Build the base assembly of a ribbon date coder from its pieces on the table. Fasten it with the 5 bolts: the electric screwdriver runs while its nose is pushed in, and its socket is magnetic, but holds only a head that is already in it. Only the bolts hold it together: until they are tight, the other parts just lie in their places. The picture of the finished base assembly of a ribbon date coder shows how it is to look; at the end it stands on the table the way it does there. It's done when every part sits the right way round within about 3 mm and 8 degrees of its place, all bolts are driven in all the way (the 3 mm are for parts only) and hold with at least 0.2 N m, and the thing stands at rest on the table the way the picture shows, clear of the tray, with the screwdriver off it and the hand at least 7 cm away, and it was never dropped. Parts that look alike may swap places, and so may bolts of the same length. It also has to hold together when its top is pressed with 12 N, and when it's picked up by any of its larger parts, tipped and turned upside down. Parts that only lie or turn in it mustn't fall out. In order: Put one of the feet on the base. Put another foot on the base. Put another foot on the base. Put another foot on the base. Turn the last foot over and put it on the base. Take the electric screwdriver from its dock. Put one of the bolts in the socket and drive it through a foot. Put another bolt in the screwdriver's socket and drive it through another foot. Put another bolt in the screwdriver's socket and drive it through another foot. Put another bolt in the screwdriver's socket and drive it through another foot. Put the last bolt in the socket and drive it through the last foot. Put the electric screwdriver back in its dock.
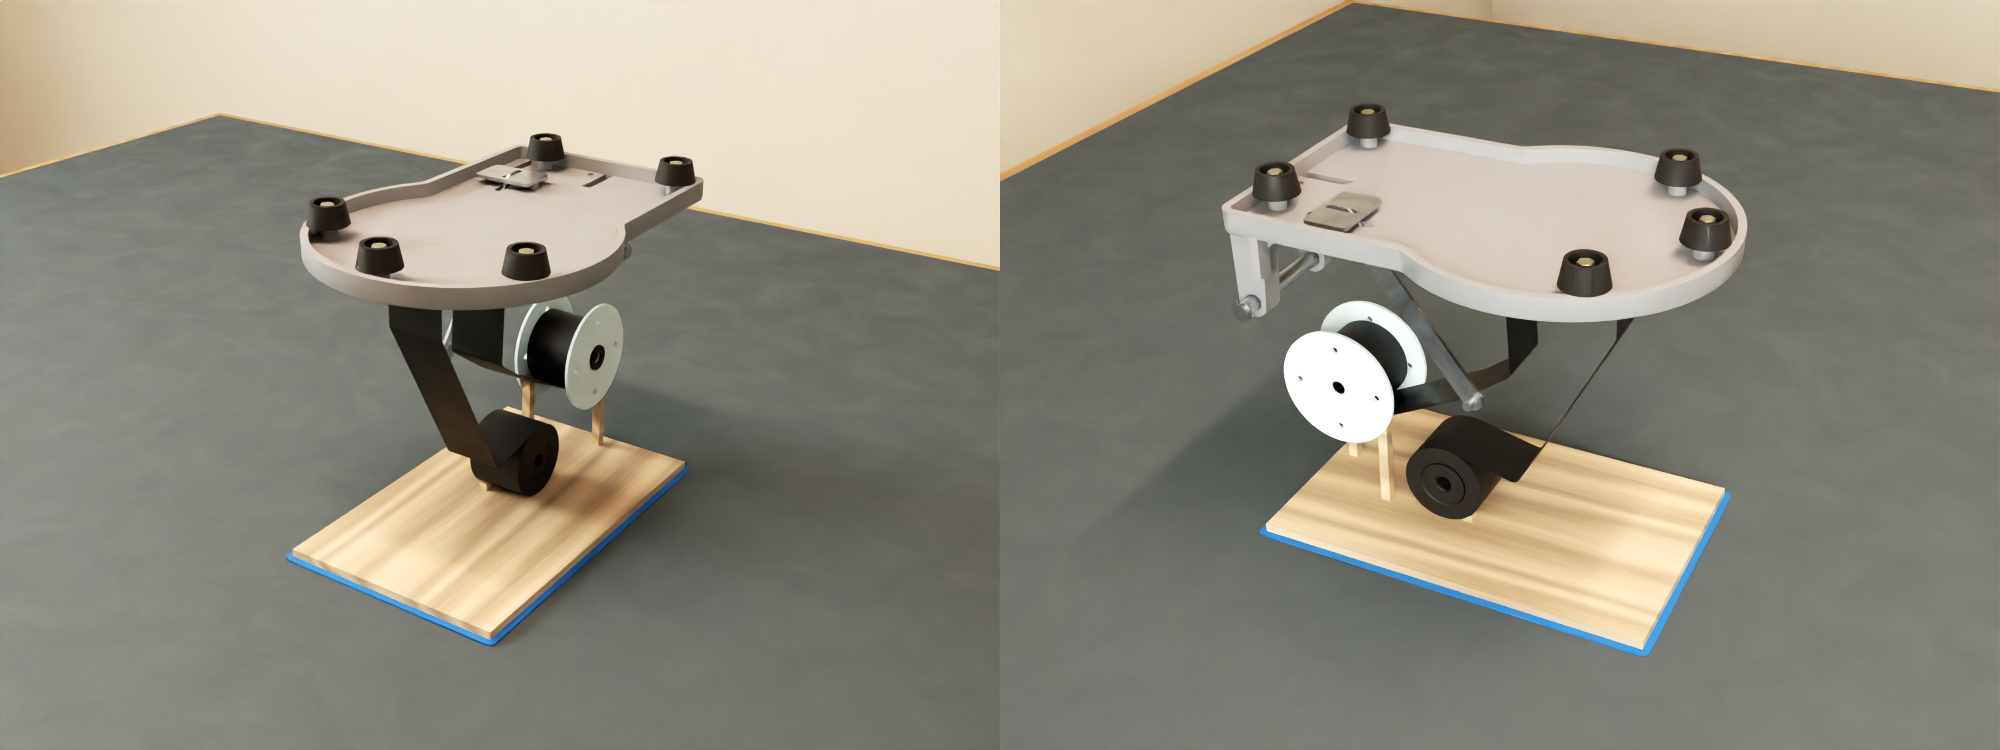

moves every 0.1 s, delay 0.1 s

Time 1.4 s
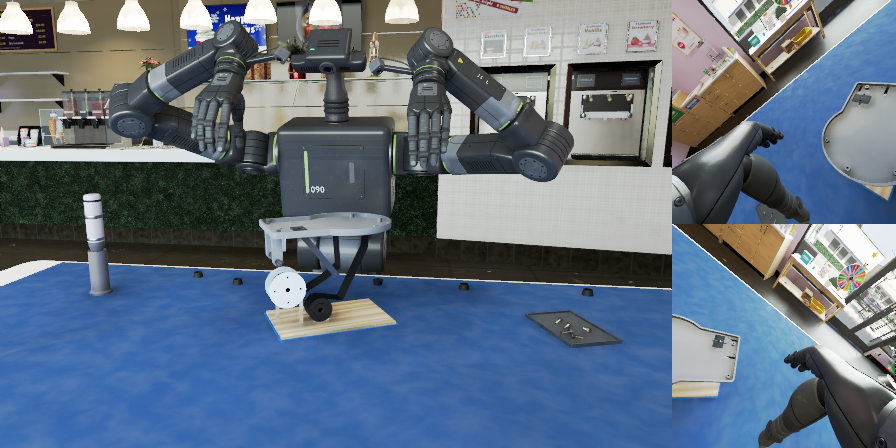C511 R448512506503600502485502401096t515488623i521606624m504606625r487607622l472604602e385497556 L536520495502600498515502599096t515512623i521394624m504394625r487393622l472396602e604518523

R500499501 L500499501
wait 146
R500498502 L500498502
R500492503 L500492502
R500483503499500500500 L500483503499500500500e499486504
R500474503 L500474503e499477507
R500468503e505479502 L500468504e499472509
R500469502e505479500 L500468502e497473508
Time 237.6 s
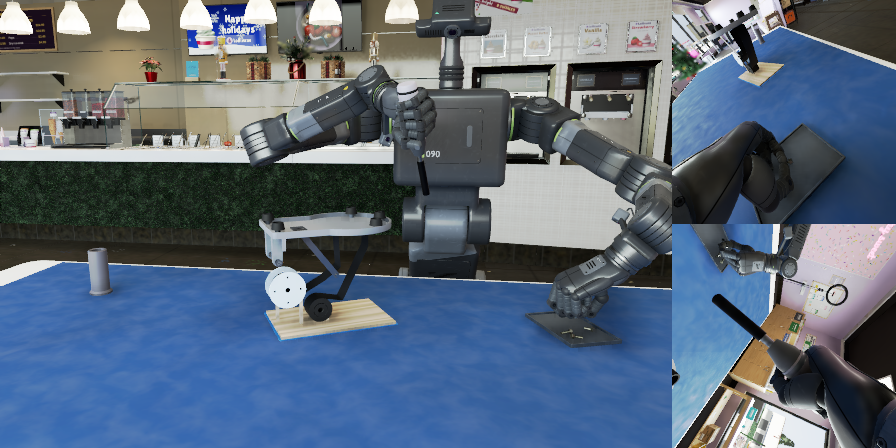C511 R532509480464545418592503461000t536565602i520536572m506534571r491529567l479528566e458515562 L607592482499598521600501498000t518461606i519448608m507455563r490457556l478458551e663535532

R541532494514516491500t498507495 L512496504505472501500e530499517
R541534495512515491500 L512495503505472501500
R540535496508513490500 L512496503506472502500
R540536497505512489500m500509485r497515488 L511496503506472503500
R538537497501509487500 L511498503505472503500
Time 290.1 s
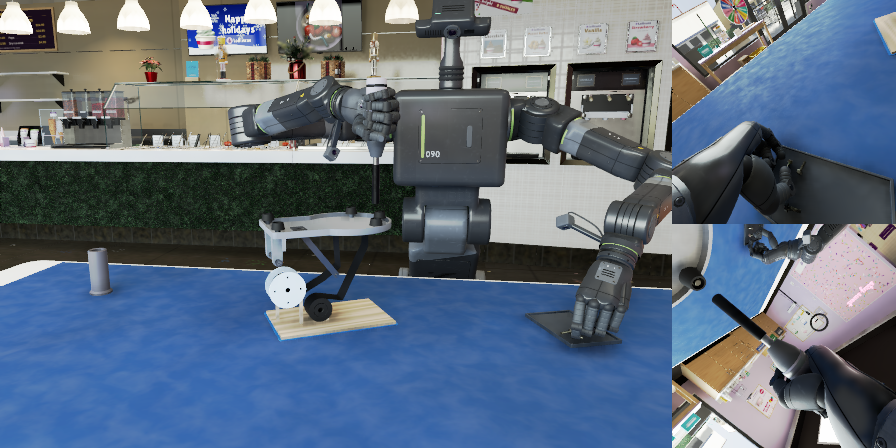C511 R515503470483511402598514485000t536563603i520535571m506534571r490530566l479528566e448506576 L603595468485599508554502584003t517466606i518440608m507457574r490459566l479461560e676534540

hold
L500500501
hold
Li500501499
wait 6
L500500501
hold
Li499501501
Lt500496500i500504501
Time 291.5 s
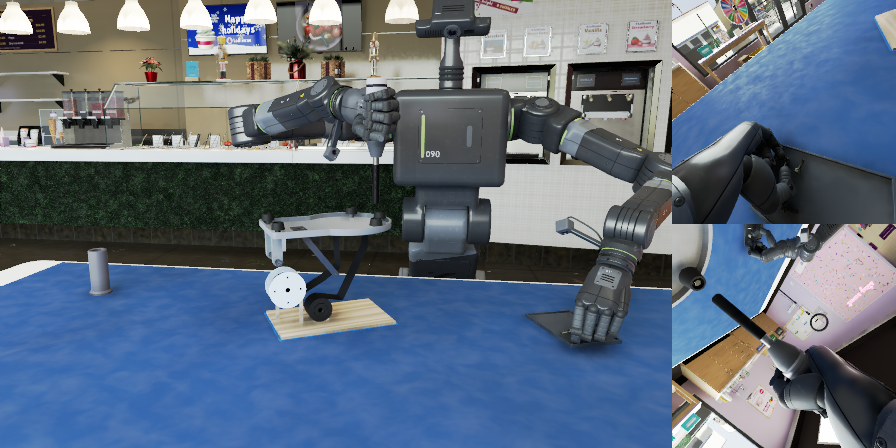C511 R515502470483511402598514485000t536563603i520535571m506534571r491530566l479528566e448506576 L603597468485599507554502584002t517466606i518440607m507457574r490459566l479461560e676535540

hold
Lt500496500i501505500
Li501505499
R501498501 Li500505499
Lt500498500i500503500
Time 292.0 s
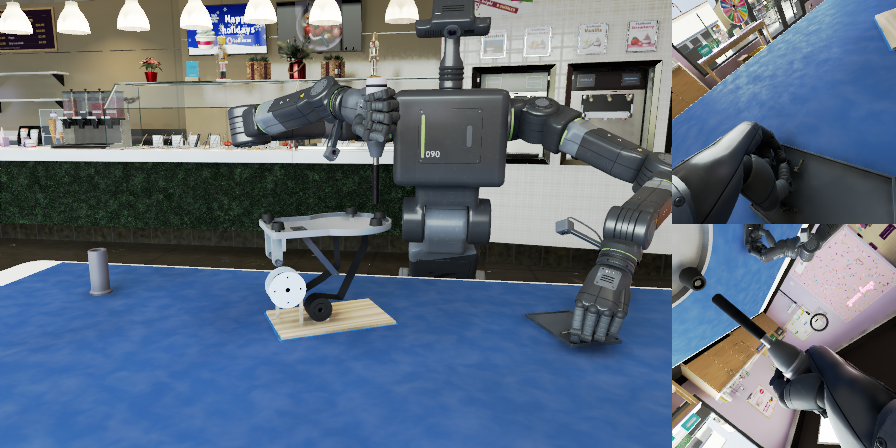C511 R515503470483511402598514485000t536563603i520535571m506534571r491530566l479528566e448506576 L603597468485599507554502584000t517462606i519446608m507457574r490459566l479461560e676535540

L500500501t500500499i500502499
Lt501498498i501503498m500500498r500500498l500499498
Lt501497498i501505498m500500497r500500497
Ll500500498
Rm499509486 L500499501m500500498r500500498l500500498
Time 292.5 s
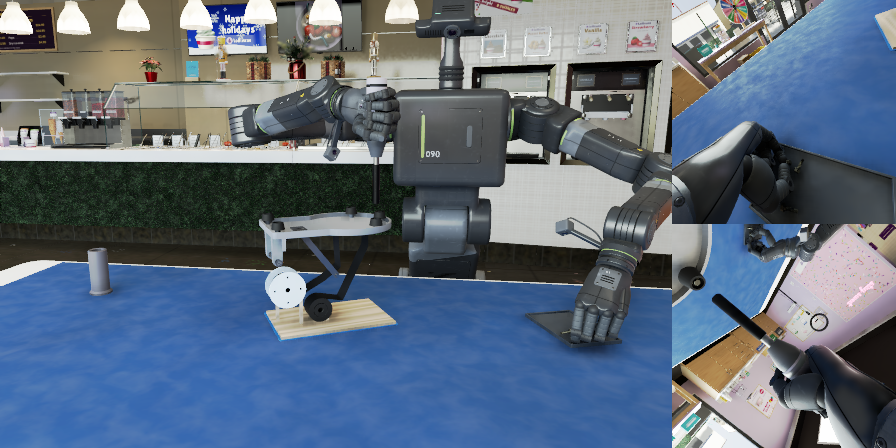C511 R515502470483511402598514485000t536563603i520535571m506534571r491530566l479528566e448506576 L603598468485599507554502584000t518462606i519448608m507457572r490459564l478460558e676535540

Le496519506
hold
Lt500496498m500500499r500500499
hold
L501498501
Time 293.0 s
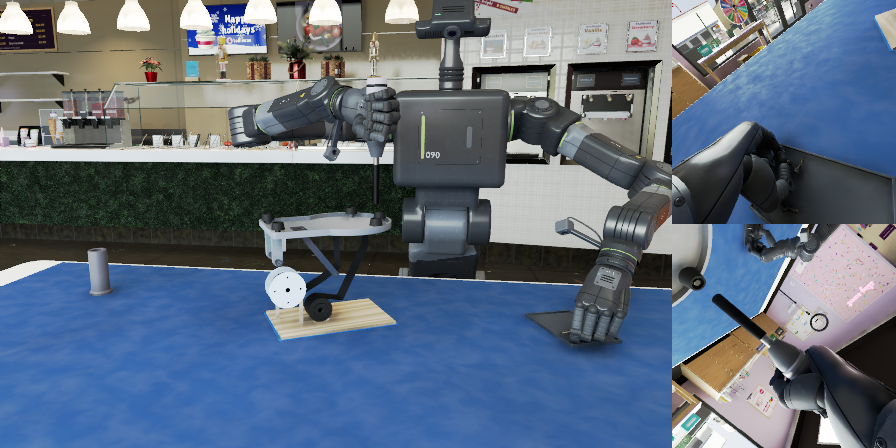C511 R515502470483511402598514485000t536563603i520535571m505534571r491530566l479528566e448506575 L603597468485599508554502584000t518462606i519449608m507457570r490459562l478460556e675540542

Rm500509486 L501496501
L501493500i501504497
L500490500m500500499l501500499
L500490501t501494498i501506497r500499499l501499499
L500491501t501494497i501506496m500499498
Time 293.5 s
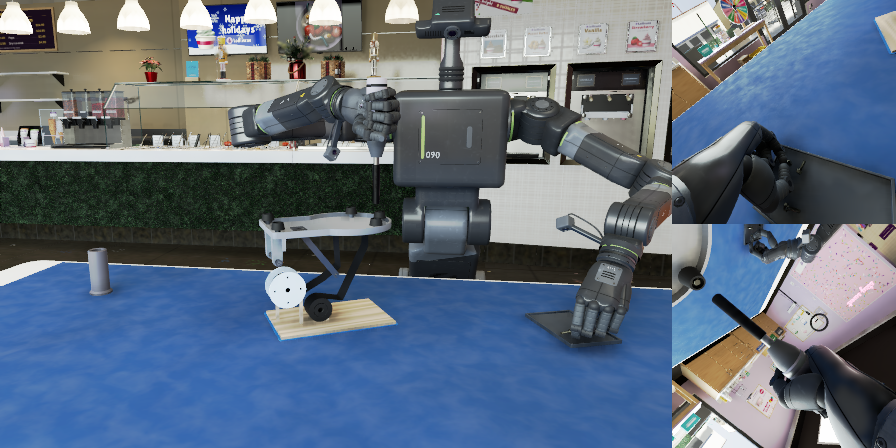C511 R515502470483511402598514485000t536563603i520535571m505534571r491530566l479528566e448506575 L603595468485599508554502584000t517462606i520449608m507457569r490459562l479460556e675539541

L500493500t501493497i501507496r500499498l500499499
Li501507495m500499498l500500499
L500498501t501492496i501508495l500500498
Lt501491495i500508494m500500498r499500498
Ri502510484 Li501509494
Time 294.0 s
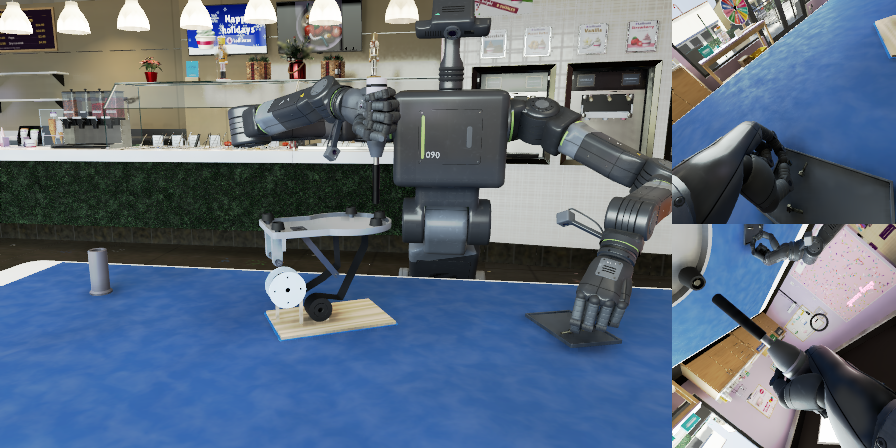C511 R515502470483511402598514485000t536563603i520535571m505534571r491530566l479528566e448506575 L603593468485599507554502584000t517461606i519449608m507456567r490458560l479460554e676538541

Lr500499498l500499499
Lt502491495i502509493m500500499r500499499
Lt502490495i502510493
Lm500500499r500500499l500500499
hold
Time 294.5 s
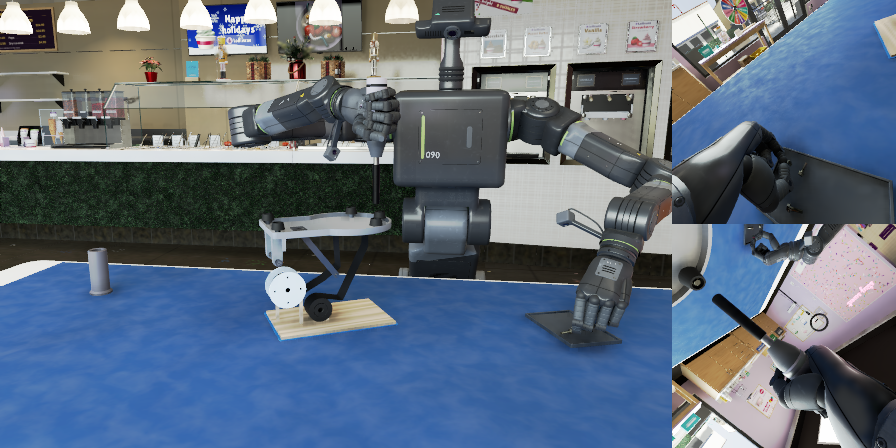C511 R515502470483511402598514485000t536563603i520535571m505534571r491530566l479528566e448506575 L603593468485599508554502584000t517461606i519449608m507456565r490458558l478459552e676538541

Lt502490494i502511492m500500499
Lt502489494
Rm500509485l499512480 Lm500499499r500499499
hold
hold
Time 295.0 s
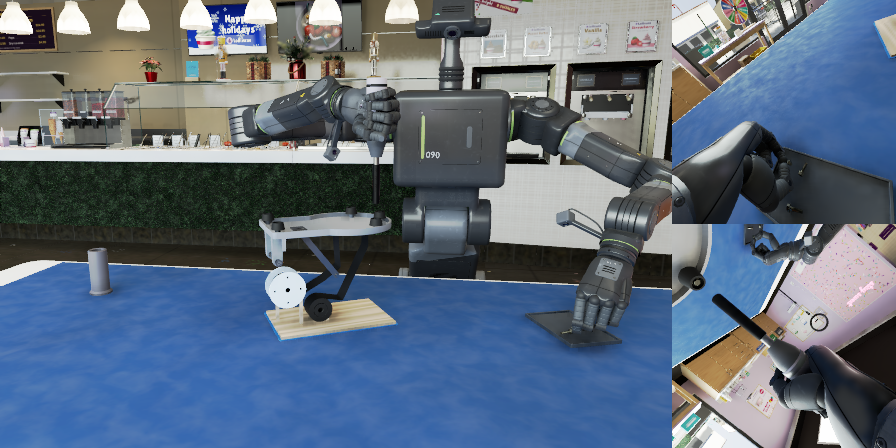C511 R515502470483511402598514485000t536563603i520535571m505534571r491530566l479528566e448506575 L603593468485599508554502584000t517461606i519449608m507455563r490457556l478459552e676538541

Lm500500499l500499499
Ri501510483
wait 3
R501497500502501497500t498503499 L502498503501498501500
R502495497505504494500e504496494 L505496505501495502500
R511498493510507491500t498504498 L512493510502489505500
R523505489515511489500 L517491515504484508500
R535516488519513489500t497504497 L524493518505480510500
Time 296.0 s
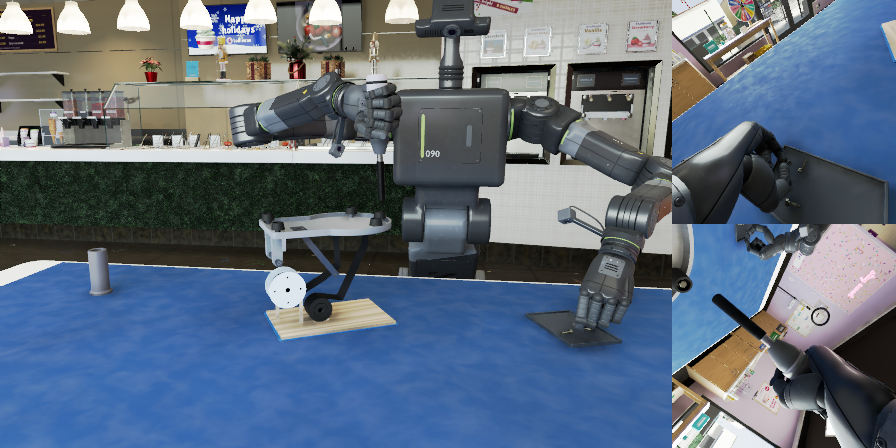C511 R516502468480518404598509481000t536563603i519535571m505534571r491530566l479528566e449505573 L604592470482598508548502588000t517461606i519449608m507455563r490457556l478458551e679537544

R540521488519514491500t497505497 L527494518504479511500i503512491
R542526490519514491500 L529497517503478511500
R542529493518514491500t499503499 L528501517503477512500
R540531497515514491500t499502499 L526504515502477512500
R539533499513513491500e538510472 L525506513501478512500
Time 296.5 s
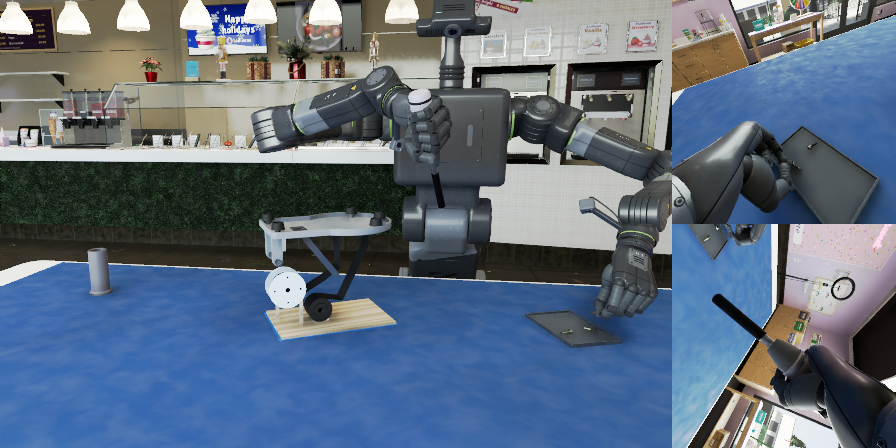C511 R535514462465551421592503461000t535564602i519536571m505534571r491530566l479528566e467508553 L616590477462592503513502599000t517461606i519449608m507455563r490457556l478458551e692535558

R539534502510512490500i502509483r499514488 L522507511500481511500
R538534503506511489500 L517507508500484509500
R537534505503511487500 L510504505500488507500
R534536506500510486500t499502499 L504502504500491504500
R533538507498508486500 L502500502499495502500
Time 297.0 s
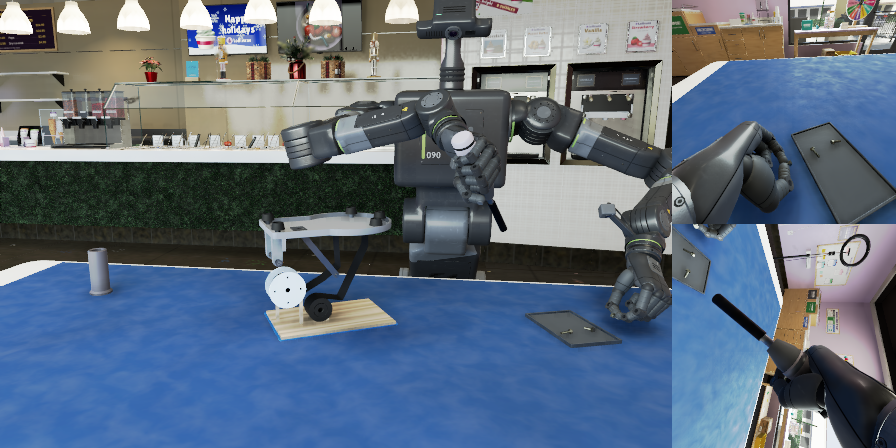C511 R554533463461568438582495442000t535563603i520535571m505534571r492530566l479528566e485517543 L625593481447584489482501598000t517461606i519449608m507455563r490457556l478458551e698535569

R532539506497507486500
R532540505496506485500r498514488 L499499501500500500500
R531540504496505485500e523538508
R529541502496504486500
R528542501497504486500
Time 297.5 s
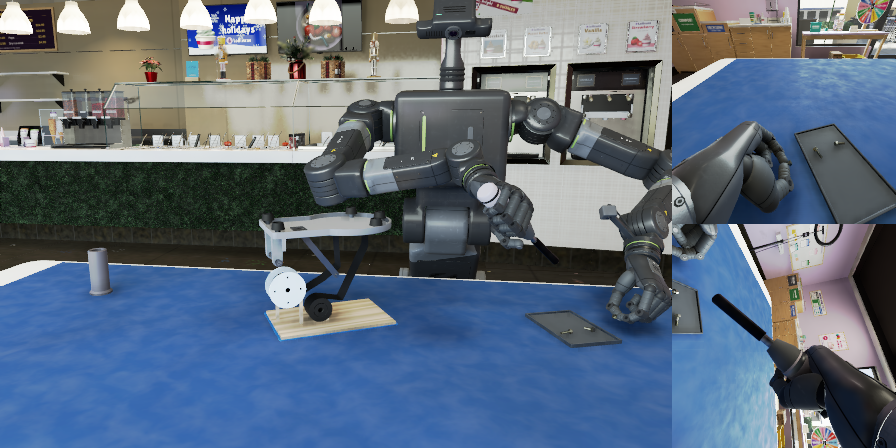C511 R570553465470574440569473433000t536563603i520535571m505534571r491530566l479528566e497536545 L626593481446583487478501597000t517461606i519449608m507455563r490457556l478458551e698536570

R527544501498504486500e528533513
R526543500499504487500
R523540500500504489500m500509486
R518536500501504491500e525518509
R512526501502503493500
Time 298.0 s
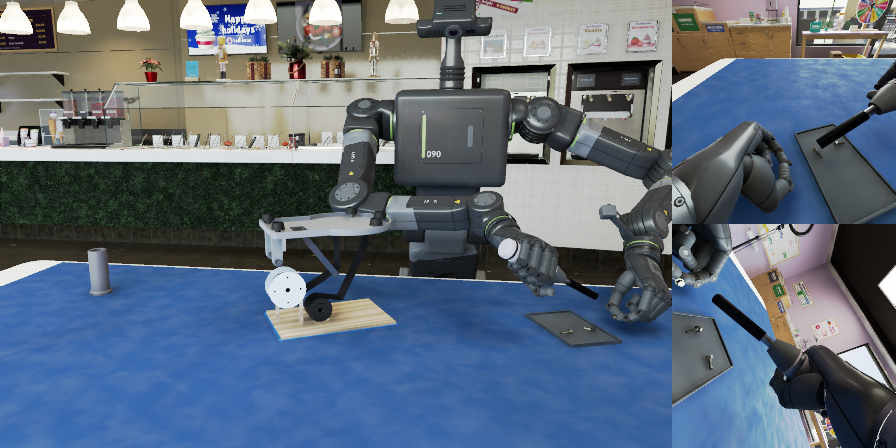C511 R583576465482578440556458429000t536563603i520535571m505534571r491530566l479528566e510552551 L626593481446583487478501597000t517461606i519449608m507455563r490457556l478458551e698536570

R507517502502502495500e510503501
R504508502 Lt502490495
hold
hold
hold
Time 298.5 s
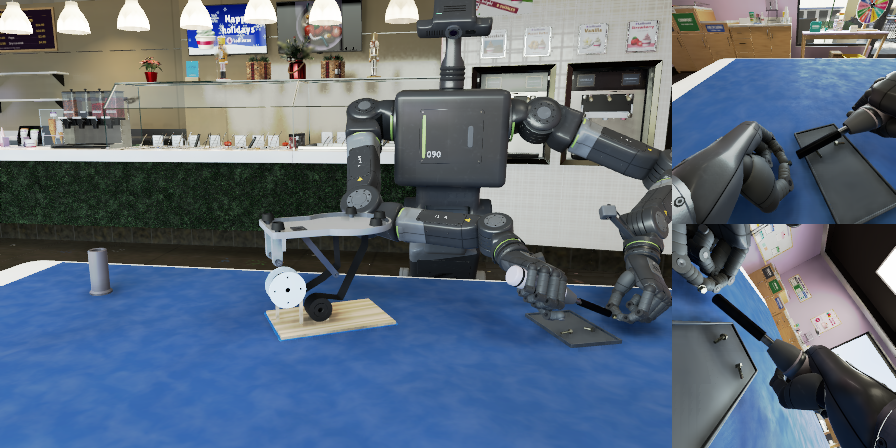C511 R587585465486580442551455426000t536563603i520535571m506534571r491530566l479528566e515555553 L626593481446583487478501597000t517461606i519449608m507455563r490457556l478458551e698536570

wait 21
Li503512490
hold
hold
hold
hold
hold
hold
hold
hold
hold
Rr498514488
hold
hold
hold
hold
hold
hold
R500498502500500499500
R502500503
R504501504
R506502505
R507502505 L500497501
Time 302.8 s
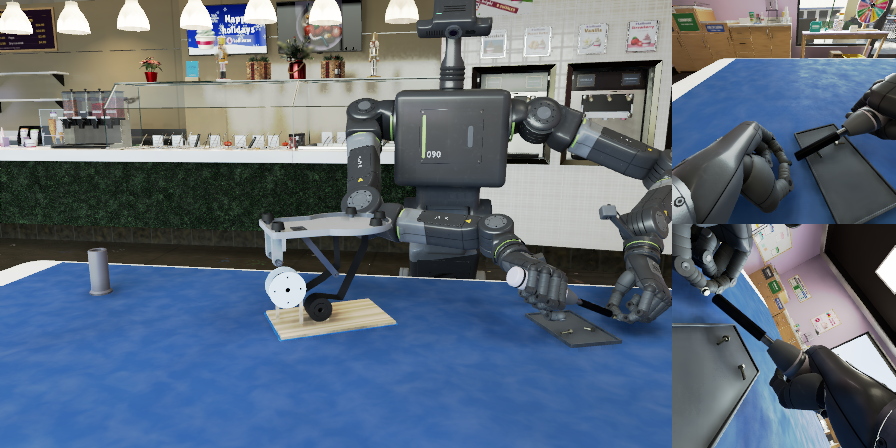C511 R588586465486580442551455426000t536563603i520535571m506534571r491529566l479528566e516555553 L626593481446583487478501597000t517461606i519449608m507455563r490457556l478458551e698536570

R507503504
R507502503
R508502503
R506501503 L498498501
hold
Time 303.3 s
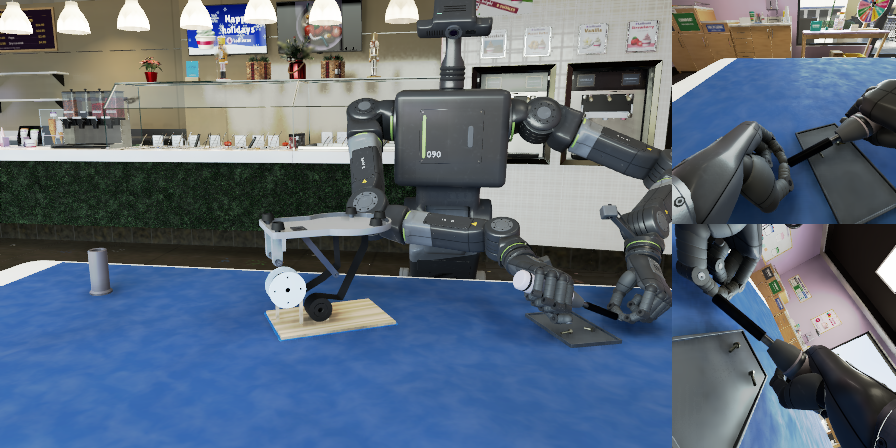C511 R591587467486580442550455426000t536563603i520535571m506534571r491529566l479528566e519556554 L627593481447584487478501597000t517461606i519449608m507455563r490457556l478458551e698535570

R503499502
hold
R504498503
R504498503
hold
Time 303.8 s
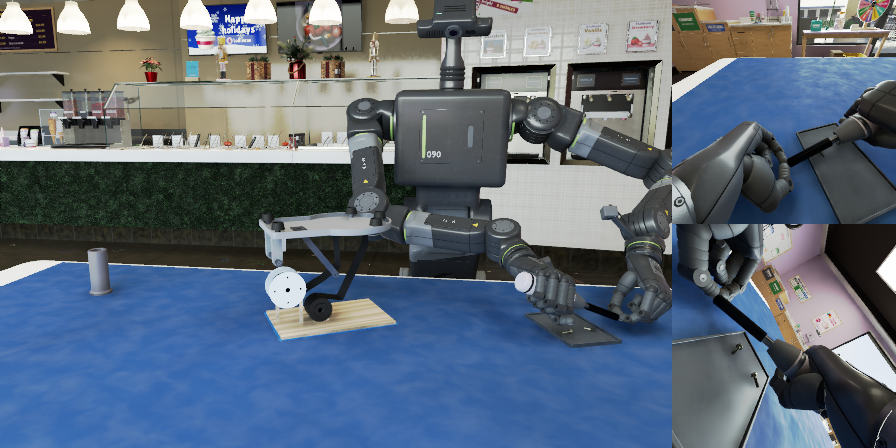C511 R592588467487580442550455426000t536563603i520535571m506534571r491529566l479528566e520556554 L627594481447584487477501597000t517461606i519449608m507455563r490457556l478458551e699535571

R504499503 Lt501490495
R504499503
hold
R505498503
Rr498515489
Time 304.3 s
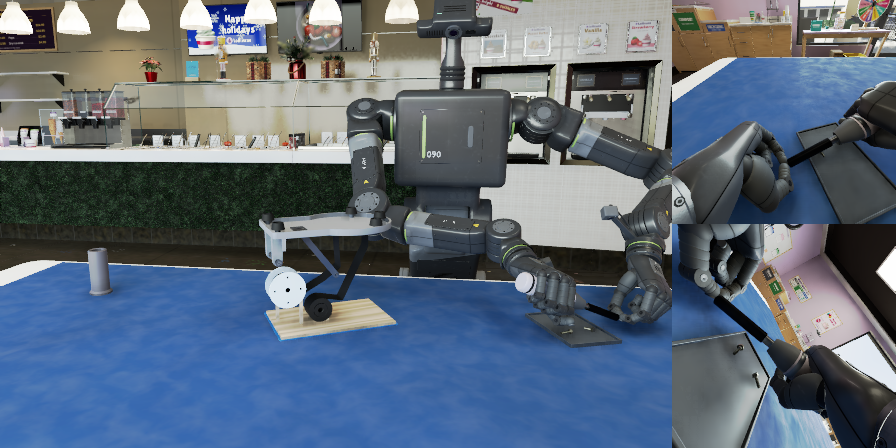C511 R592588467487580442550455426000t536563603i520535571m505534571r491529566l479528566e520556554 L627594481447584487477501597000t517461606i519449608m507455563r490457556l478458551e699535571

hold
hold
R504499503m500509485
R505499503
Li503513490
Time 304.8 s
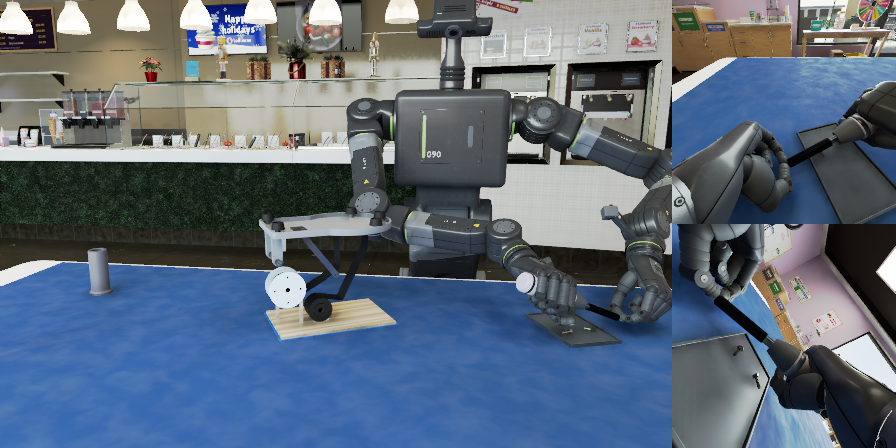C511 R592588467487580442550455426000t536563603i520535571m505534571r491530567l479528566e520556554 L627594481447584487477501597000t517461606i519448608m507455563r490457556l478458551e699535571

hold
hold
Rr499514488
hold
hold
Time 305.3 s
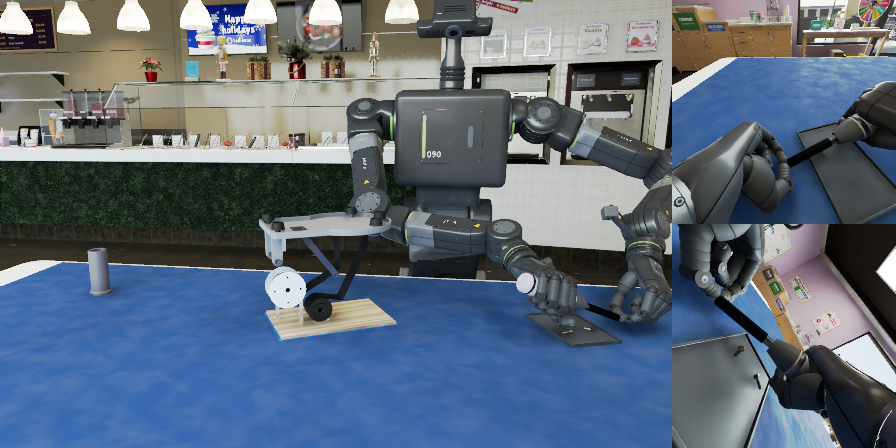C511 R593588467487580442550455426000t536563603i520535571m505534571r491530567l479528566e520556554 L627594481447584487477501597000t517461606i519448608m507455563r490457556l478458551e699535571

hold
Re545544550
hold
Ri502510483
Lt502488494i503511493
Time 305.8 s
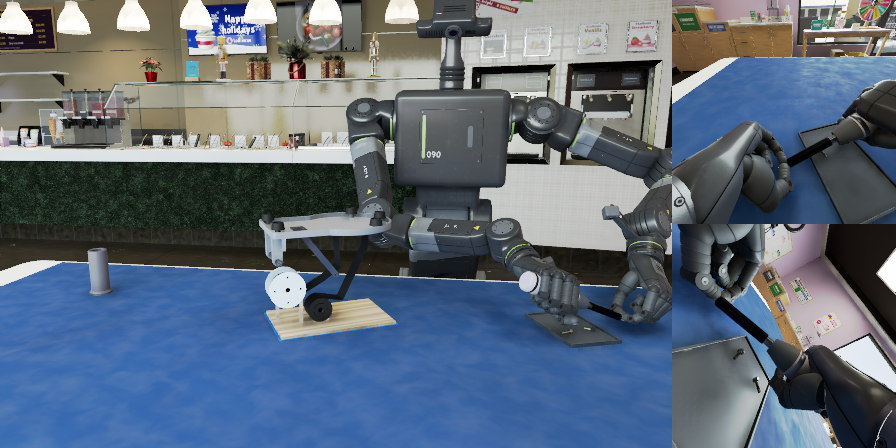C511 R594588466488580442551455427000t536563603i520535571m505534571r491530566l479528566e527565563 L628594481447584487477501597000t517461606i519449608m507455563r490457556l478458551e699535571

Lt502488493
Rr498514488 Li503512492
hold
hold
hold
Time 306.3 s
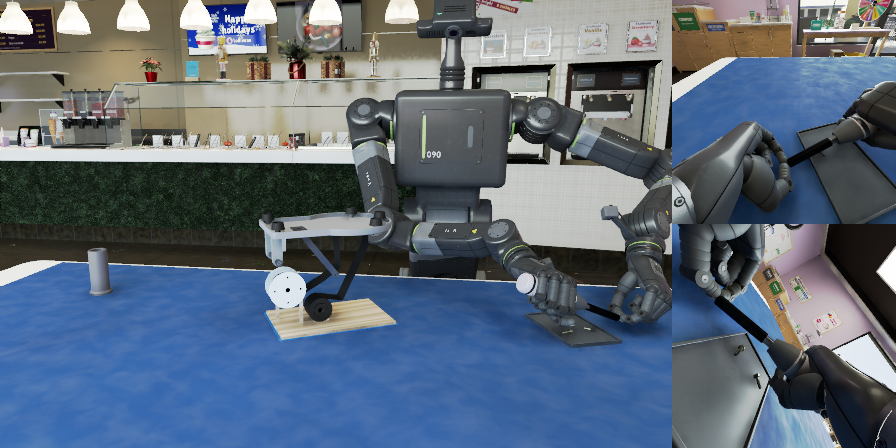C511 R593589466487580442550455426000t536563603i520535571m505534571r491530566l479528566e530568567 L627594481447584487477501597000t517461606i519448608m507455563r490457556l478458551e699535571

hold
hold
R502497503
R501496503e498496496 L494497500t501492495i502509494
R500496503 Lt500498499i500503499
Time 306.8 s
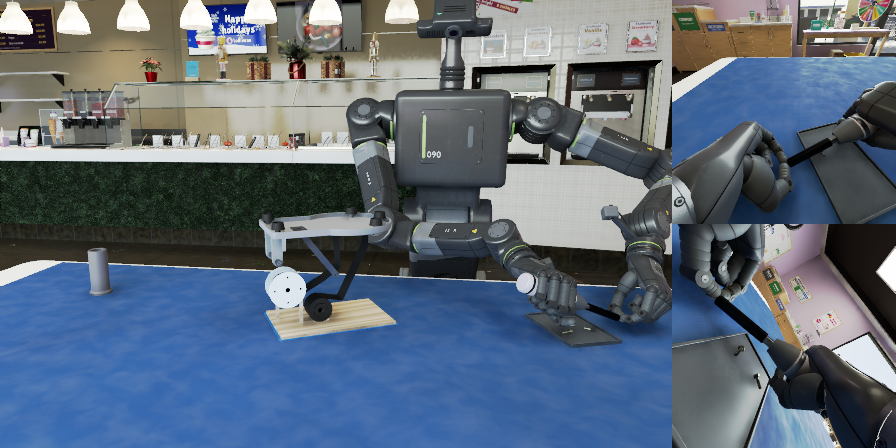C511 R593588467487580442550455426000t536563603i520535571m505534571r491530566l479528566e530568567 L627594481447584487477501597000t517461606i519448608m507455563r490457556l478458551e699535571

Re497495493 Lt500501500i500499500
R502497502 Lt500501500
R501496502e496494493 Lt500502500i500498500
R497494501 Lt500503500i500498500
R492493500e488494492 Lt501506501i499493499m500501502r500501502l500501501
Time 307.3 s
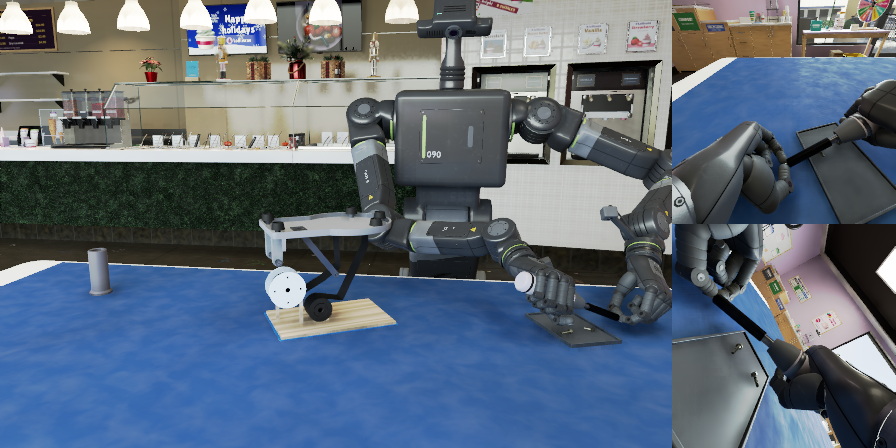C511 R592588467487580442550455426000t536563603i520535571m505534571r491530566l479528566e527566564 L627594481447584487478501597000t517463606i519446609m507455563r490457556l478458551e698536570

R488492499 Lt501506501i499492499m500501506r500503503l500501503
R486492499e485494493 L499498501t501504500i499495499r500503505l500501504
R491493500 Lt500499500i500499500m499500506r500501506l501502506
Lt500497499i500501500m499500506r500500505
Lt500497500m500500502r500500502l501500502
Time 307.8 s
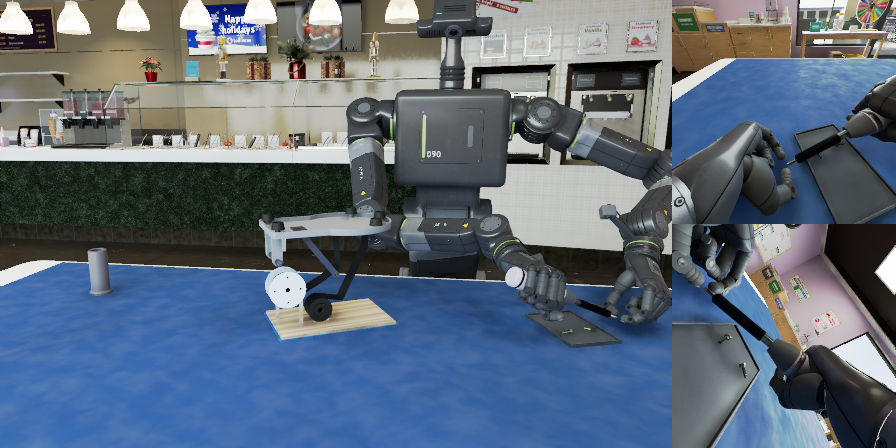C511 R587585466486580441551455427000t536563603i520535571m506534571r491530566l479528566e521564561 L626593481446583487478501597006t518469607i518439608m507456569r490460561l478459555e698536570

Lm500500502r500500502l500500502
Lm500500502r500500502
hold
Rm499509486 Lm500500502
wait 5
Rm500509486
hold
Rl500513480
hold
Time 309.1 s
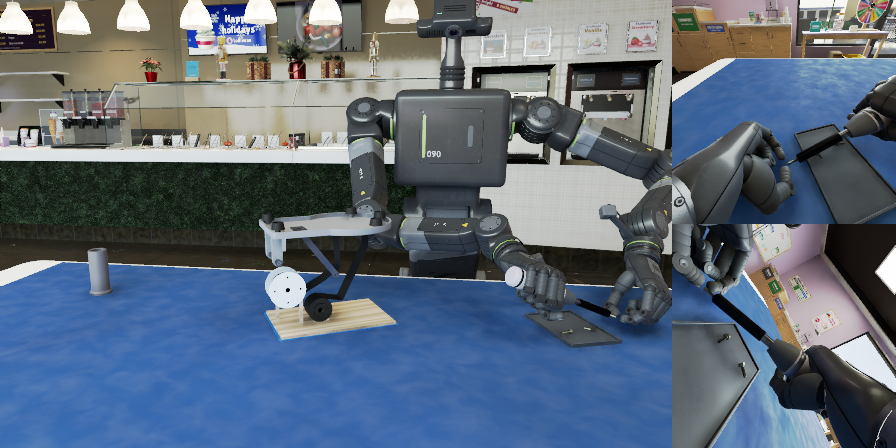C511 R587585466486580442551455426000t536563603i520535571m505534571r491530566l479528566e521564561 L626593481446583487478501597002t518466607i518440608m506457574r490460566l478460559e698536570

hold
hold
Rl499512480
hold
hold
hold
Rl499512480
hold
hold
Rm500509486
hold
hold
hold
hold
Ri501510483
hold
Rl498512480
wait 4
Rl500513480
hold
hold
Rl499512480
hold
Le502492496
Ri502510483 Le503485492
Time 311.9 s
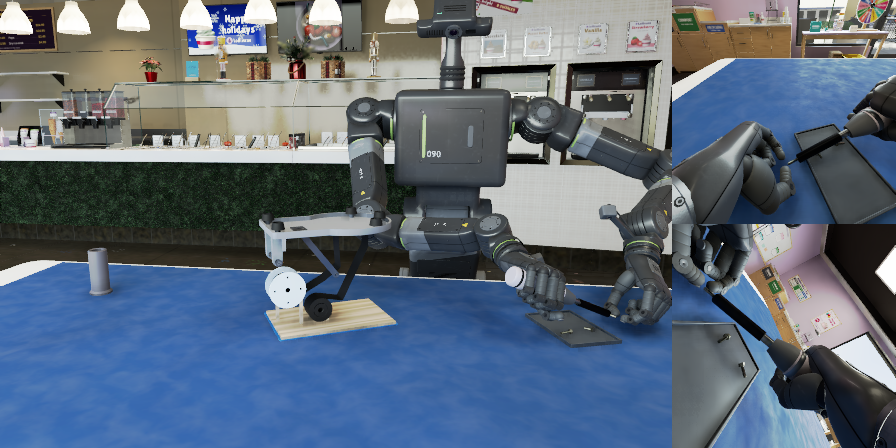C511 R587586466486580442551455426000t536563603i519535571m505534571r491530566l479528566e521564561 L626593481446583487478501597002t518466607i518440608m506457574r490460566l478460559e698536570

Le503482490
Le503483491
Le502484491
Le501485492
Le500486492
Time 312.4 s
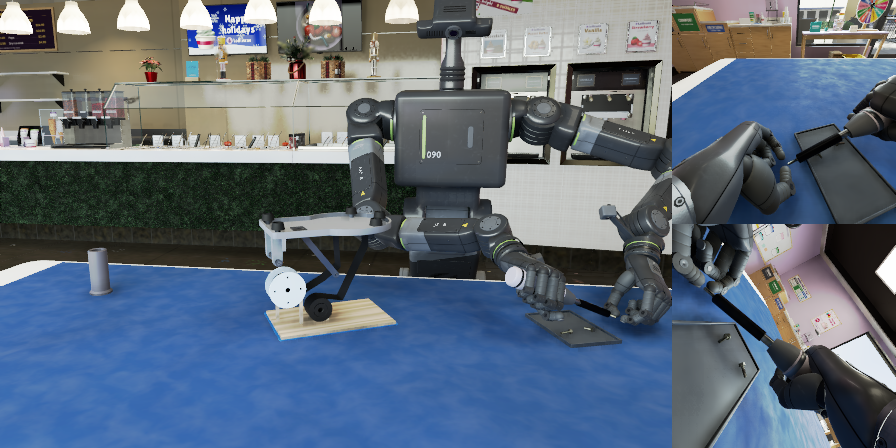C511 R587586466486580442551455426000t536563603i520535571m505534571r491530566l479528566e520564561 L626593481446583487478501597002t518466607i518440608m506457574r490460566l478460559e699528566

Le500486492
Le500487492
Le499487492
Rr499514487l498512480 Le499487493
Le498487493
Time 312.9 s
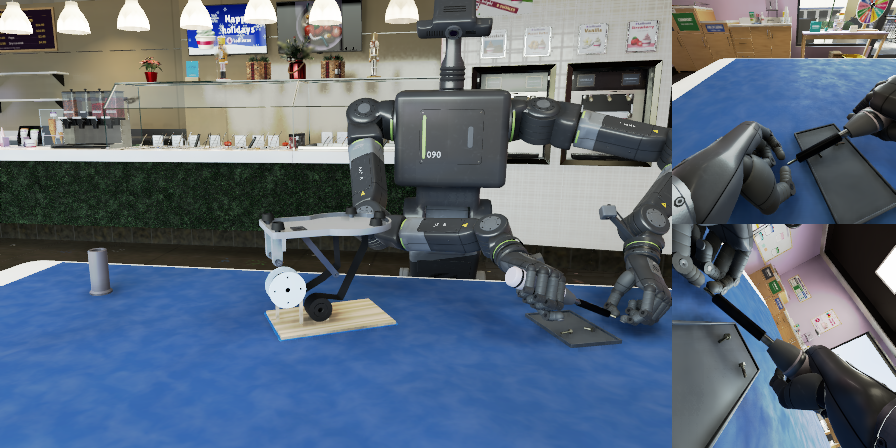C511 R587585466486580442551455426000t536563603i520535571m505534571r491530566l479528566e520564561 L626593481446583487478501597002t518466607i518440608m506457574r490460566l478460559e699521562

Le498490493
hold
hold
Rr498514488l499513481
hold
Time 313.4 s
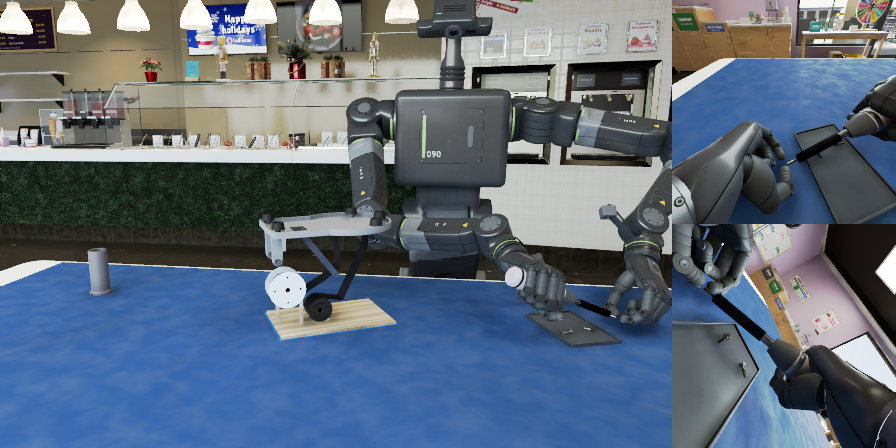C511 R587586466486580442551455426000t536563603i520535571m505534571r492529566l479528566e521564561 L626593481446583487478501598002t518466607i518440608m506457574r490460566l478460559e699518560

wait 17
Rl499513480
hold
hold
hold
hold
Rr498514489
hold
hold
hold
hold
hold
R498495502e497497497 L499497500
R494490502e489493492 L499493496500499500500
R487481503499499501500e480490490 L497488492502494499500
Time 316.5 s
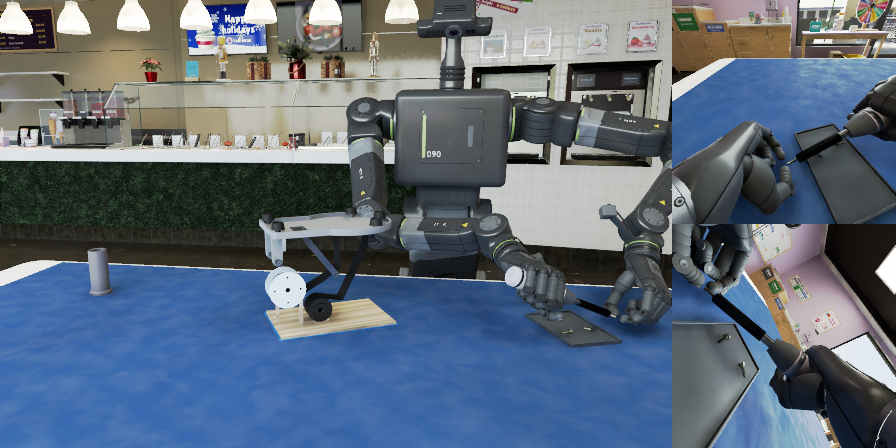C511 R587585466486580442551455426000t536563603i520535571m505534571r491530567l479528566e520563561 L626593481446583487478501598002t518466607i518440608m506457574r490460566l478460559e699517560

R480470505498498504500 L495486488505485497500
R474462507497496507500 L493485487510478496500
R470458509497495509500 L491487488517474497500
R468457510497495510500e463481491 L489489491521472497500e476494466
R468457511498496511500r499514488 L487492496522472494500
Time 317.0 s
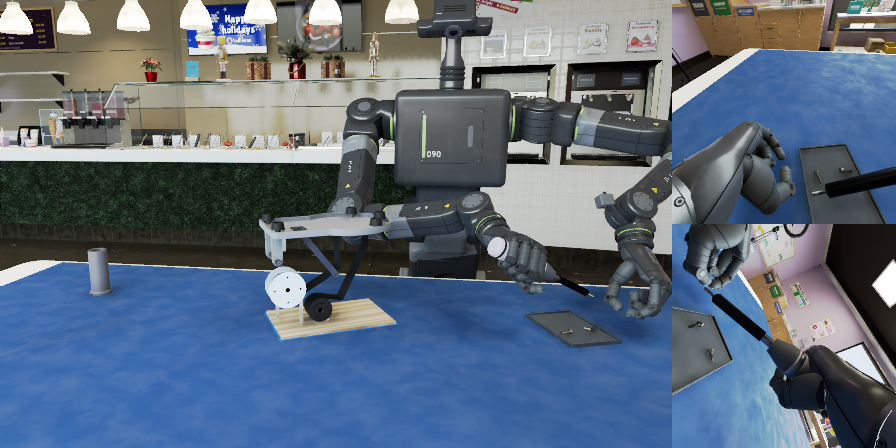C511 R577571468483576437558456431000t536563603i520535571m505534571r491530566l479528566e506559557 L624588474453587485453489587002t518466607i518440608m506457574r490460566l478460559e695516552

R467458512498496511500 L486494501518472491500
R466458513498495511500e467482499 L484496505512470487500
R465458513498495511500r498514488 L483500508505469484500
R464458513498495512500 L481503510500468482500e446508464
R463458514497495512500 L482506511498468482500
